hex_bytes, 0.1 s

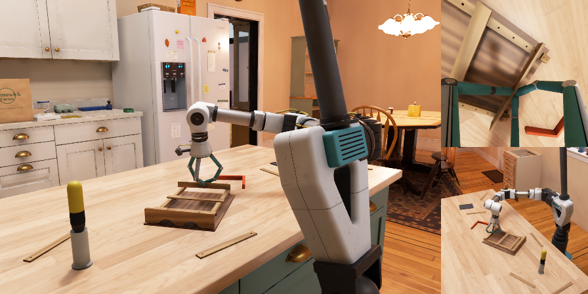R -67 418 1239, 5 99 15, 23 -16 96, 3, tips 0 -10 165, 6 4 165, -6 4 165. Base. Camera 446, 0 20 98, 100 1 0

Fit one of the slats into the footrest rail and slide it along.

80781980E6FA8017FCFFF8008008008008008008017F3803800800800
